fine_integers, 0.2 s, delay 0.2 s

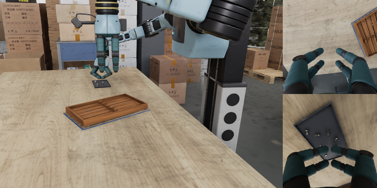R 466 -399 30, 4 17 -98, -97 24 0, 4, tips 19 -10 109, 19 10 109, -19 10 109, -19 -10 109. L 393 337 276, 0 0 -100, 0 -100 0, 29, tips 19 22 130, 19 -23 131, -19 -23 131, -19 23 131. Base. Camera 371 980 411, -10 -94 -32, -99 10 2
46560,-39910,3046,-18487,23608,1625,386,1857,-1007,10916,1857,999,10912,-1857,1008,10891,-1857,-1003,10900,39284,33698,27632,31410,13,-68,2930,1858,2240,13041,1857,-2310,13090,-1857,-2264,13081,-1857,2304,13066,0,0,0

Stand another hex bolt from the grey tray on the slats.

46311,-42083,2316,-18938,23233,1618,366,1857,-1014,10921,1857,962,10944,-1857,961,10918,-1857,-1034,10917,39282,33711,27626,31418,13,-76,2927,1858,2314,13049,1857,-2236,13092,-1857,-2222,13074,-1857,2264,13060,19,10,5
